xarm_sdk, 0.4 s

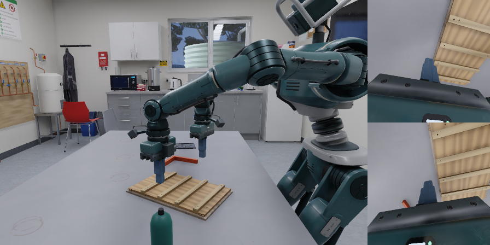R 451 60 108, -1 1 -100, 50 87 1, 0. L 580 283 105, -1 0 -100, -50 -87 0, 0. Base. Camera 464 944 404, 6 -98 -19, -100 -6 -1
right.set_servo_cartesian([451.2, 60.4, 108.2, 179.6, -0.5, 150.3])
right.set_gripper_position(0)
left.set_servo_cartesian([579.9, 282.6, 104.9, 179.8, 0.5, -29.7])
left.set_gripper_position(0)
base.move(0.0, 0.0, 0.0)

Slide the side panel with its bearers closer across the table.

right.set_servo_cartesian([454.1, 64.3, 40.8, 180.1, 0.0, 150.2])
left.set_servo_cartesian([577.9, 279.0, 39.3, 179.8, 0.4, -29.7])
base.move(0.1, 0.0, 0.0)
